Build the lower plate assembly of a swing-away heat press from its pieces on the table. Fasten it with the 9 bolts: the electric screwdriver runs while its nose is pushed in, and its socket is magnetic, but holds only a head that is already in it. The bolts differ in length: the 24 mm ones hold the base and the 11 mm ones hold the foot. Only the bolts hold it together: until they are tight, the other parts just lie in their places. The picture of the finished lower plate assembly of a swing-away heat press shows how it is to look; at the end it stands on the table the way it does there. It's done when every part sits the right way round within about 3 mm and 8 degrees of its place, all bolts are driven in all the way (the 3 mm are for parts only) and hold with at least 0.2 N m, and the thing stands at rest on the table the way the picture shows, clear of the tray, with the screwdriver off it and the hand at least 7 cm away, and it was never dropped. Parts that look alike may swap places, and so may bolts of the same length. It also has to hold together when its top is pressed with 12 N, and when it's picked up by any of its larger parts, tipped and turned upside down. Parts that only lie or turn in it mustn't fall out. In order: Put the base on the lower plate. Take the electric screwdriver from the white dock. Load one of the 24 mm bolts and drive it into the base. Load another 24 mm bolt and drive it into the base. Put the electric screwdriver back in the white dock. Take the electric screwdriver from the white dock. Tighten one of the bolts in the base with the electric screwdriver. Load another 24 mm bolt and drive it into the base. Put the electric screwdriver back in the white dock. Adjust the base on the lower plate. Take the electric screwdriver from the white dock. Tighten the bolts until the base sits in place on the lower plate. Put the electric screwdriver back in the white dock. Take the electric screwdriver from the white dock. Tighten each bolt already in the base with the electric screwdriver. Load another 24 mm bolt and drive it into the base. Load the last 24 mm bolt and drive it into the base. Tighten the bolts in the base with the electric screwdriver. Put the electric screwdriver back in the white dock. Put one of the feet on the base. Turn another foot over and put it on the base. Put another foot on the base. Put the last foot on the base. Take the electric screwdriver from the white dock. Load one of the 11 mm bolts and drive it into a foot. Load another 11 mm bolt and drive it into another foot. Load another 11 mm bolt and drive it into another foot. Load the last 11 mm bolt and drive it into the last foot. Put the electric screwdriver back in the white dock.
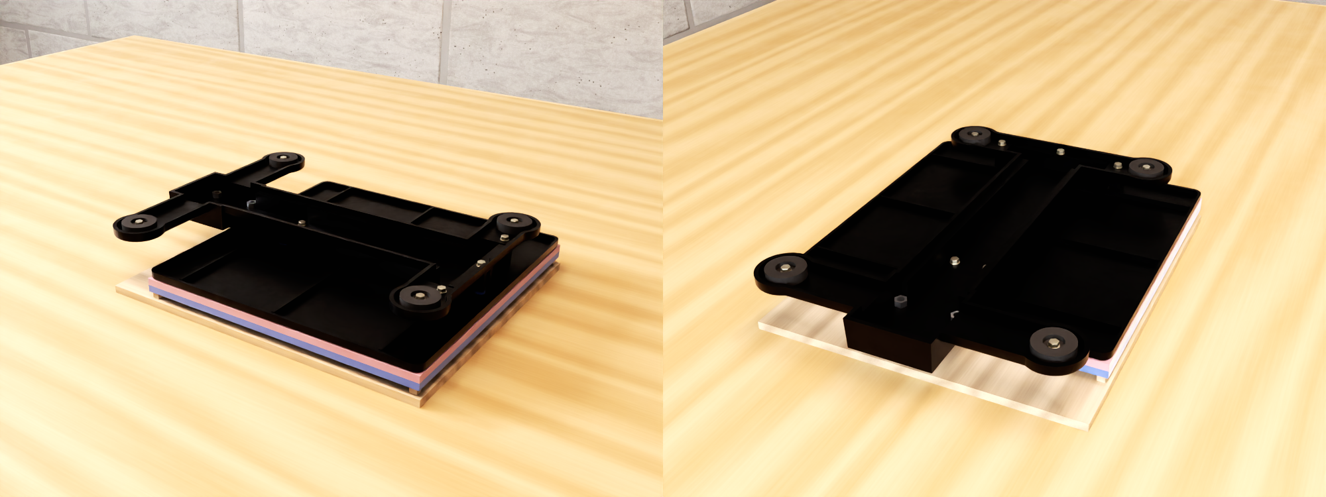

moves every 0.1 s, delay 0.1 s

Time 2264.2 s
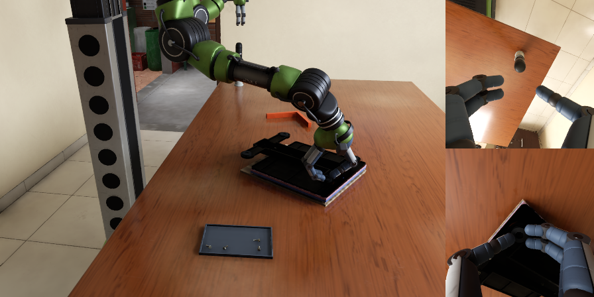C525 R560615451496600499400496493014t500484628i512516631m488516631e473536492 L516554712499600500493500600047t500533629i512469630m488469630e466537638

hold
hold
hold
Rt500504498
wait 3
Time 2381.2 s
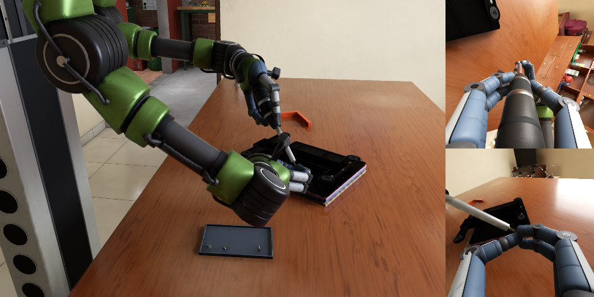C525 R537597428566534567566515426000t500495629i512504631m488505631e446525390 L524573449535567434532425442020t500521645i512483646m488485645e416528508

hold
hold
hold
hold
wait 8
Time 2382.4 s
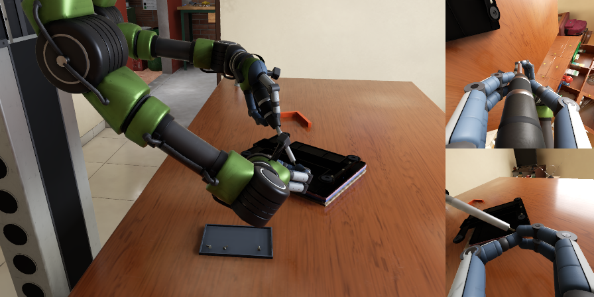C525 R537597428566534567566515426000t500495629i512504631m488505631e446525390 L524573449535567434532425442020t500521645i512483646m488485645e416528508

hold
hold
hold
hold
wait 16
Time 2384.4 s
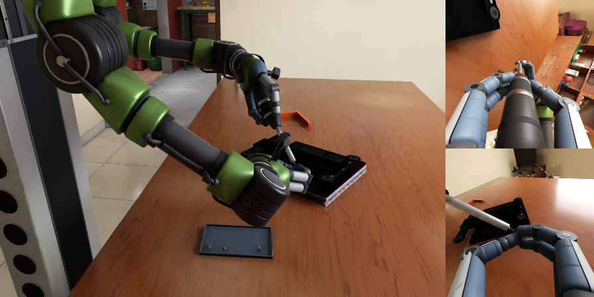C525 R537597428566534567566515426000t500495629i512504631m488505631e446525390 L524573449535567434532425442020t500521645i512483646m488485645e416528508

hold
hold
hold
hold
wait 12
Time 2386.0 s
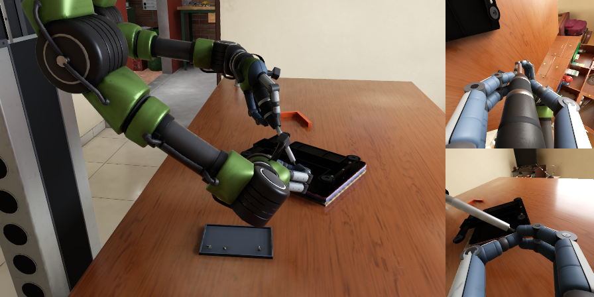C525 R537597428566534567566515426000t500495629i512504631m488505631e446525390 L524573449535567434532425442020t500521645i512483646m488485645e416528508

hold
hold
hold
hold
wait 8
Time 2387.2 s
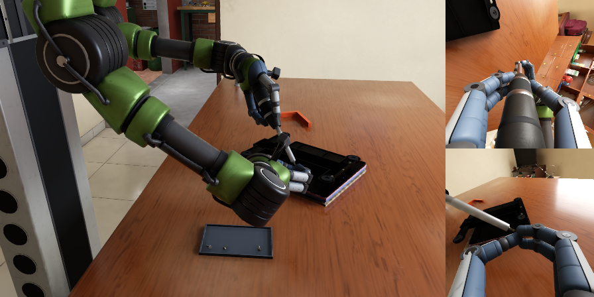C525 R537597428566534567566515426000t500495629i512504631m488505631e446525390 L524573449535567434532425442020t500521645i512483646m488485645e416528508

hold
hold
Li500526488
hold
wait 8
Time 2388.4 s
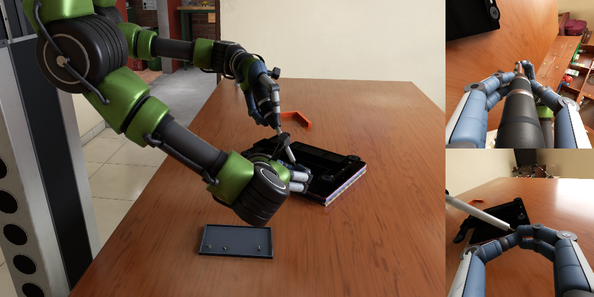C525 R537596428566534567566515426000t500495629i512504631m488505631e446525390 L524573449535567434532425442020t500521645i512483646m488485645e416528508

hold
hold
hold
hold
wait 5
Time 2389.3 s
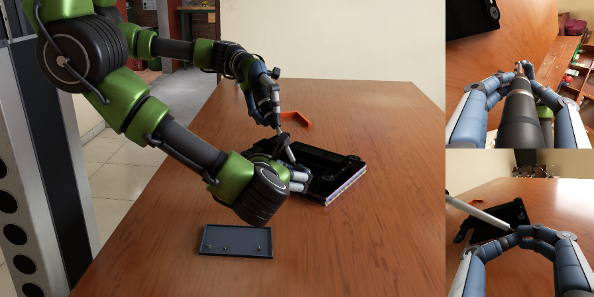C525 R537597428566534567566515426000t500495629i512504631m488505631e446525390 L524573449535567434532425442020t500521645i512483646m488485645e416528508

hold
hold
hold
hold
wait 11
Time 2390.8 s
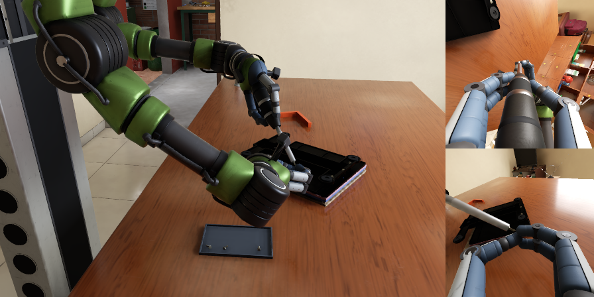C525 R537596428566534567566515426000t500495629i512504631m488505631e446525390 L524573449535567434532425442020t500521645i512483646m488485645e416528508

hold
hold
hold
hold
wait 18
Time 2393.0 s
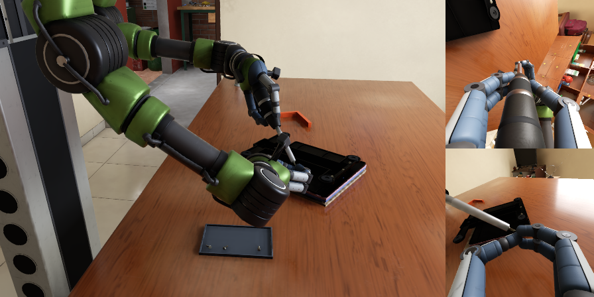C525 R537597428566534567566515426000t500495629i512504631m488505631e446525390 L524573449535567434532425442020t500521645i512483646m488485645e416528508

hold
hold
hold
hold
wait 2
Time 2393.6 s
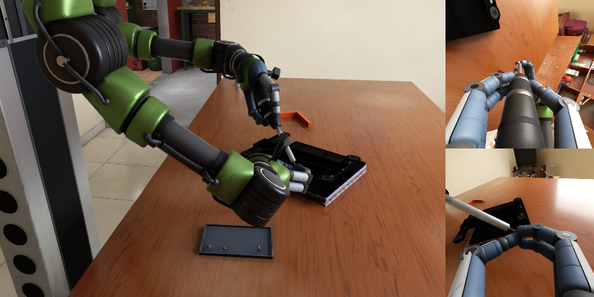C525 R537596428566534567566515426000t500495629i512504631m488505631e446525390 L524573449535567434532425442020t500521645i512483646m488485645e416528508

hold
hold
hold
hold
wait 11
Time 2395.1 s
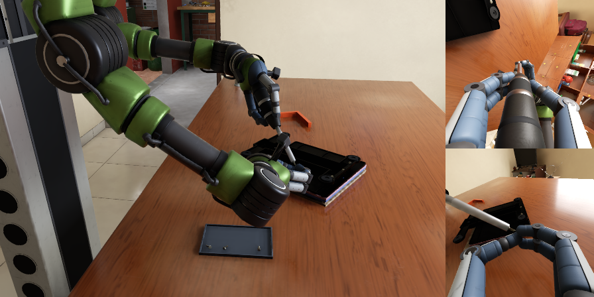C525 R537597428566534567566515426000t500495629i512504631m488505631e446525390 L524573449535567434532425442020t500521645i512483646m488485645e416528508

hold
hold
hold
hold
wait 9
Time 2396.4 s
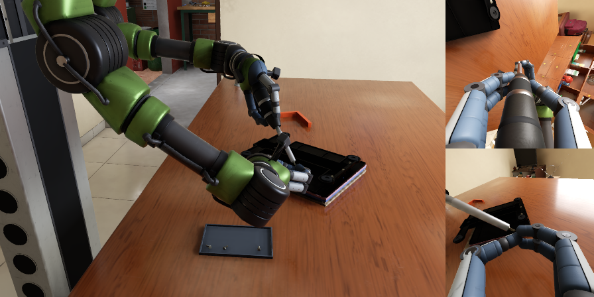C525 R537597428566534567566515426000t500495629i512504631m488505631e446525390 L524573449535567434532425442020t500521645i512483646m488485645e416528508

hold
hold
hold
hold
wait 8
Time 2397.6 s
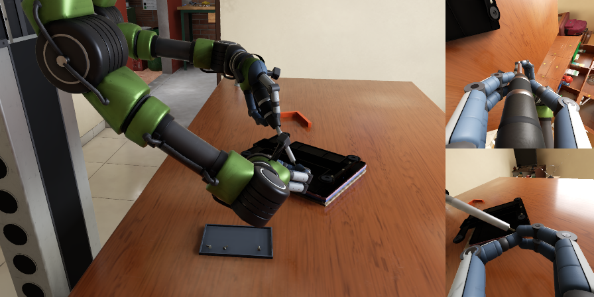C525 R537596428566534567566515426000t500495629i512504631m488505631e446525390 L524573449535567434532425442020t500521645i512483646m488485645e416528508

hold
hold
hold
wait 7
Rt500498500i500502500m500501500
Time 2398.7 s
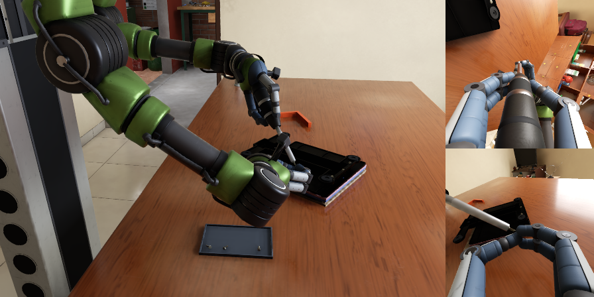C525 R537597428566534567566515426000t500495629i512504631m488505631e446525390 L524573449535567434532425442020t500521645i512483646m488485645e416528508

Rt500496500i500504500m500503500
Rt500494500i500506500m500505500
hold
hold
Rt500497500i500503500m500503500
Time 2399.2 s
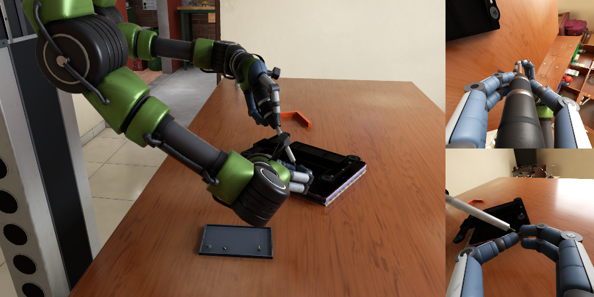C525 R537597428566534567566515426004t500489630i512510631m488510631e446525390 L524573449535567434532425442020t500521645i512483646m488485645e416528508

Rt500498500
R498499499t500497500i500503500m500503500 L498498501
R497498498 L498497503
R495497496 L498495504
R492496493 L500493506
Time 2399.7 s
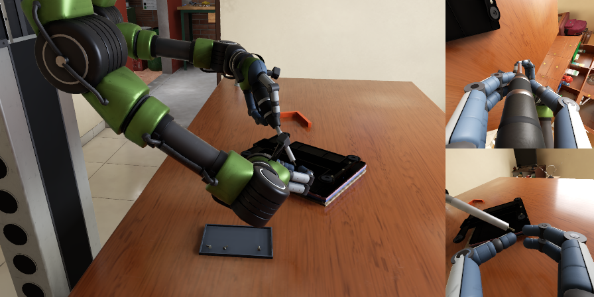C525 R536596427566534567566515426009t500486630i512513631m488512631e445525390 L524572449535567434532425442020t500521645i512483646m488485645e415528508

R489496490 L504492507
R485496485498500502500 L511492508
R481496482496500504500 L518491508
R475498480492500509500 L527491509501500500500
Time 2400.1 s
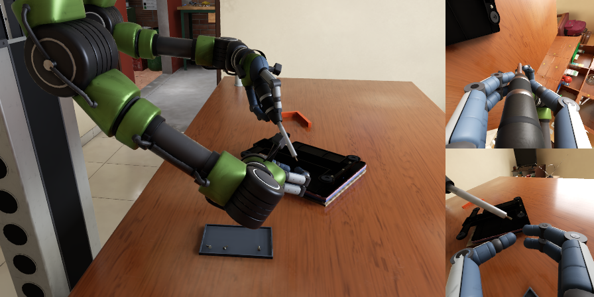C525 R532595423566536566566515426010t500486630i512513631m488513631e439527390 L527570452535567434532425442020t500521645i512483646m488485645e417528507

R470499479488501515500 L533492511504501500500
R465501479483502522500 L540493514507501501500
R461502480479503527500 L545494517511502502500
R459503482476505531500 L548495520515502503500
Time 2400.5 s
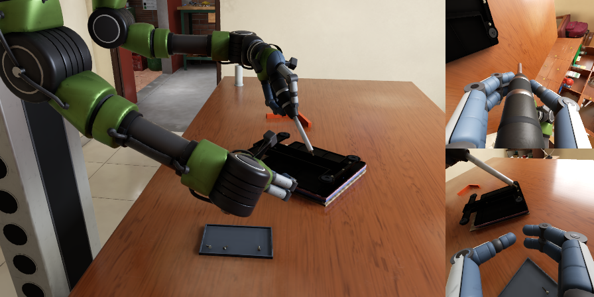C525 R523596416557558558562516423010t500486630i512513631m488513631e427530393 L538568455534570438532429437020t500521645i512483646m488485645e428530505

R458504483475507534500 L552495523519502504500
R459505484474509534500 L554495525522501506500
R460506485474510534500 L555495527524501508500
R462506487474511533500 L556495527525500510500
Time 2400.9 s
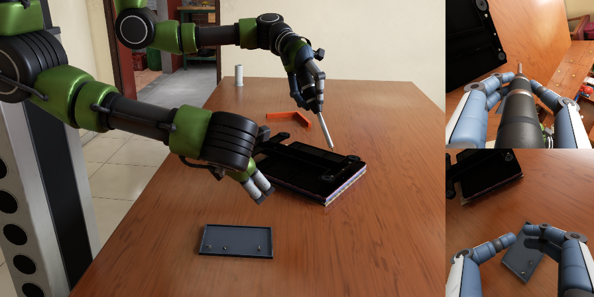C525 R509599411534588534550513414010t500486630i512513631m488513631e418530396 L554568463528584453534446423020t500521645i512483646m488485645e446530505

R465507488475512531500 L555495527526498512500
R470510490477511526500 L555496526526497514500
R475513492481509521500 L552497524525496516500
R482515494487507515500 L547499521523495516500
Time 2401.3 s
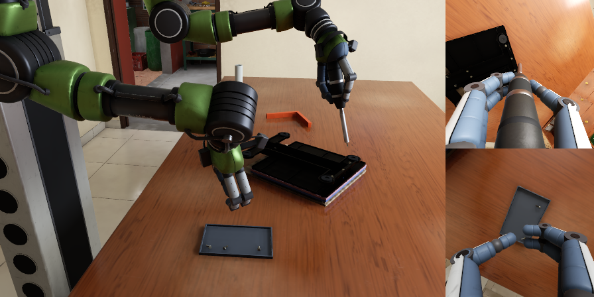C525 R499602407509599507537504407010t500486630i512513631m488513631e417530396 L572568472515596478541474413020t500521645i512483646m488485645e469524504

R488516496491505510500 L539503517520495515500
R493514498 L529508513515496512500
R495510499 L520513509510497508500
R497505500 L510515505506498505500
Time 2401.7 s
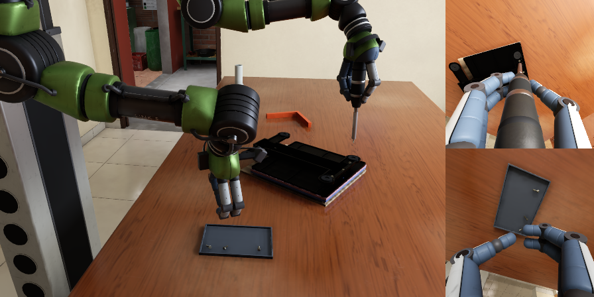C525 R496607405500600499532499405010t500486630i512513631m488513631e418530396 L582571477501600496548496412020t500521645i512484646m488485645e487516501

R498502500 L504516503
L501513501
L500509500
hold
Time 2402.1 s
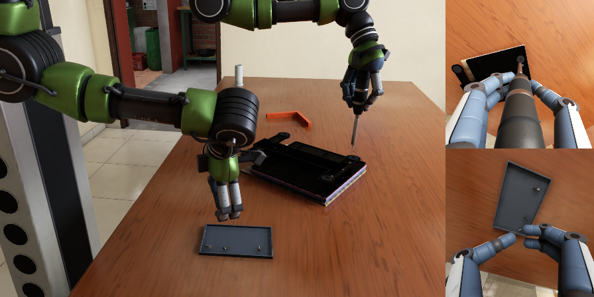C525 R496607405500600499532499405010t500486630i512513631m488513631e418530396 L584576478499600499549500413020t500521645i512484646m488485645e490514501

hold
hold
hold
hold
hold
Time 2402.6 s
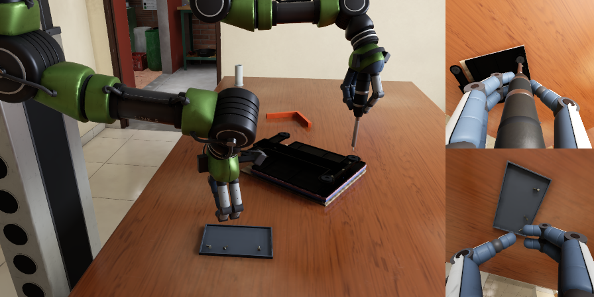C525 R496607405500600499532499405010t500486630i512513631m488513631e418530396 L584577478499600499549500413020t500521645i512484646m488485645e490514501

hold
hold
hold
hold
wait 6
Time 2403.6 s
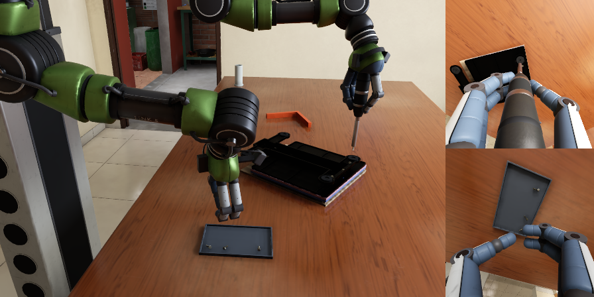C525 R496607405500600499532499405010t500486630i512513631m488513631e418530396 L584577478499600499549500413020t500521645i512484646m488485645e490514501

hold
hold
hold
hold
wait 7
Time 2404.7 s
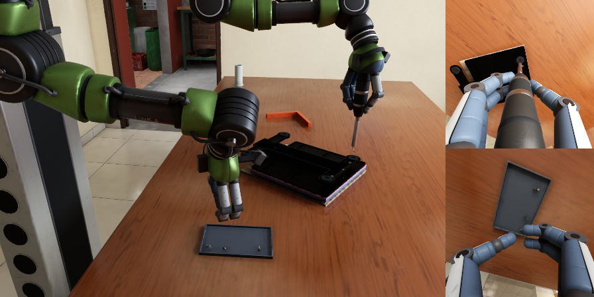C525 R496607405500600499532499405010t500486630i512513631m488513631e418530396 L584577478499600499549500413020t500521645i512484646m488485645e490514501

hold
hold
hold
hold
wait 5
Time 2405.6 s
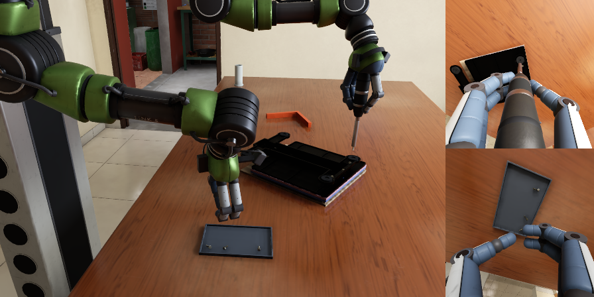C525 R496607405500600499532499405010t500486630i512513631m488513631e418530396 L584577478499600499549500413020t500521645i512484646m488485645e490514501

hold
hold
hold
hold
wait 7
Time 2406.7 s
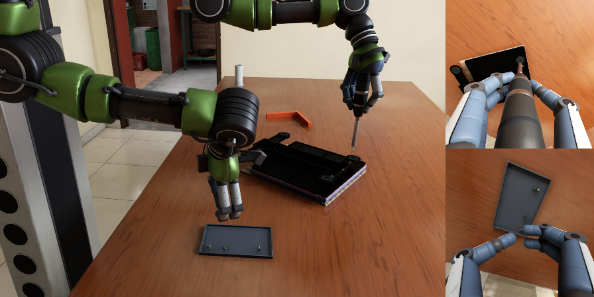C525 R496607405500600499532499405010t500486630i512513631m488513631e418530396 L584577478499600499549500413020t500521645i512484646m488485645e490514501

hold
hold
hold
L499499500
